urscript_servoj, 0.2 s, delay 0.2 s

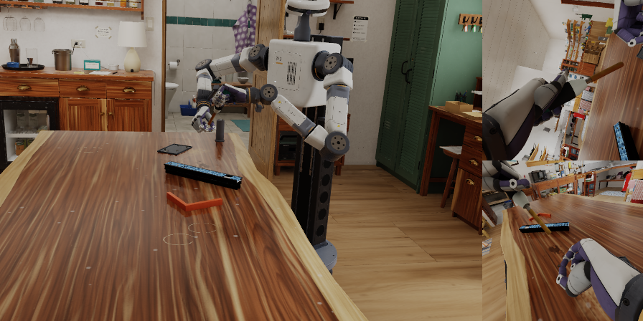R joints 33 72 -65 127 50 -19 67, 420 -138 100, -9 71 -70, 99 16 4, 0, tips 18 41 106, 19 53 108, 7 45 63, -10 43 57, -22 42 51. L joints 24 25 -37 128 14 -46 -17, 540 14 243, 83 -15 -53, -21 81 -55, 0, tips 66 -96 78, 21 -32 81, 5 -27 67, -11 -25 59, -27 -27 55. Torso joints 664. Base. Camera 1687 1488 574, -64 -72 -28, -76 65 5
servoj([0.5817, 1.2637, -1.1392, 2.2162, 0.8769, -0.3241, 1.1719]) # right
rq_move(255) # right
set_thumb([0.018, 0.041, 0.106]) # right
set_index([0.019, 0.053, 0.108]) # right
set_middle([0.007, 0.045, 0.063]) # right
set_ring([-0.010, 0.043, 0.057]) # right
set_little([-0.022, 0.042, 0.051]) # right
servoj([0.4196, 0.4389, -0.6477, 2.2411, 0.2370, -0.7979, -0.2900]) # left
rq_move(255) # left
set_thumb([0.066, -0.096, 0.078]) # left
set_index([0.021, -0.032, 0.081]) # left
set_middle([0.005, -0.027, 0.067]) # left
set_ring([-0.011, -0.025, 0.059]) # left
set_little([-0.027, -0.027, 0.055]) # left
set_torso([0.664])
set_base([0.000, 0.000, 0.0000])

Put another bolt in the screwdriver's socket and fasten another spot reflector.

servoj([0.2976, 1.0326, -0.7998, 2.2259, 0.4200, -0.5064, 1.7233]) # right
rq_move(254) # right
set_thumb([0.019, 0.046, 0.103]) # right
set_index([0.020, 0.047, 0.104]) # right
set_middle([0.007, 0.045, 0.062]) # right
set_little([-0.021, 0.042, 0.052]) # right
servoj([0.4115, 0.4324, -0.6519, 2.2385, 0.2278, -0.7951, -0.2888]) # left
set_thumb([0.065, -0.095, 0.080]) # left
set_index([0.021, -0.032, 0.077]) # left
set_middle([0.005, -0.030, 0.061]) # left
set_ring([-0.012, -0.029, 0.055]) # left
set_little([-0.026, -0.028, 0.053]) # left
set_torso([0.665])
set_base([0.000, 0.000, -0.0001])
